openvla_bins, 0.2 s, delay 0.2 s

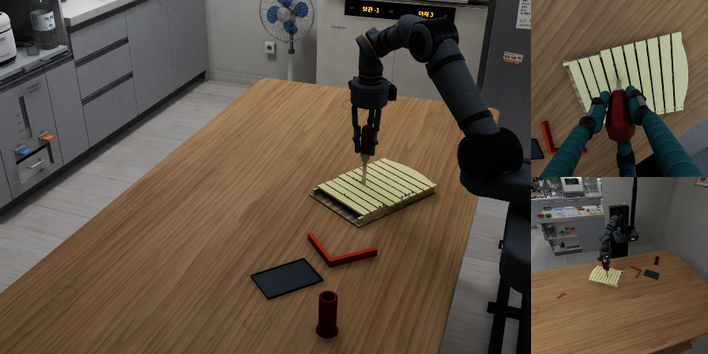R 284 -84 1754, 3 86 51, 43 -47 77, 32. Base. Camera 945, -2 -87 -49

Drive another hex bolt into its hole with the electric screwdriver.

128 128 128 128 128 128 39 128 128 128
